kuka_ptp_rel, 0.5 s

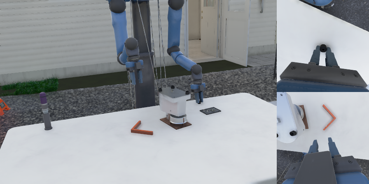R joints 2 14 108 4 -112 -18, 528 -220 1027, 16 5 -99, 30 -96 0, 36. L joints 9 -14 94 0 -70 0, 367 263 782, 17 3 -98, -16 99 0, 22. Torso joints 793. Base. Camera 2085 -599 1480, -92 23 -31, 26 96 -6

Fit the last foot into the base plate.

R: PTP_REL {A1 0.70, A2 -4.29, A3 4.69, A4 18.17, A5 7.94, A6 0.75}
R: GRIP(40.5)
L: PTP_REL {A1 3.22, A2 2.13, A3 6.39, A4 8.52, A5 -12.82, A6 -2.22}
L: GRIP(0.0)
